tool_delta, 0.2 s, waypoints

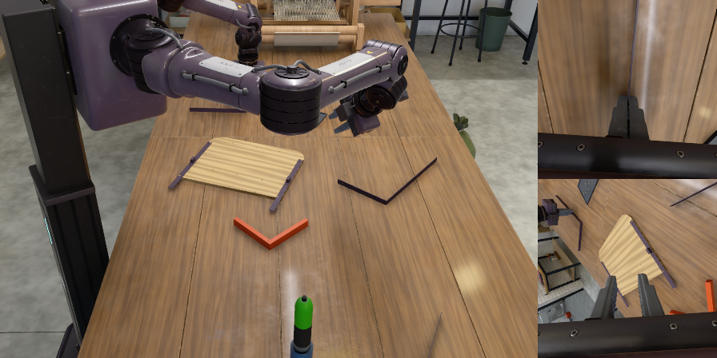R 161 639 1160, -36 71 61, 36 71 -61, 25. L -69 872 1774, -1 100 0, 100 1 -4, 0. Base. Camera 1655, 0 57 82, 100 0 0

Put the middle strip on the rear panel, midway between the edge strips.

R503493505498500495500 L494501465499495493499
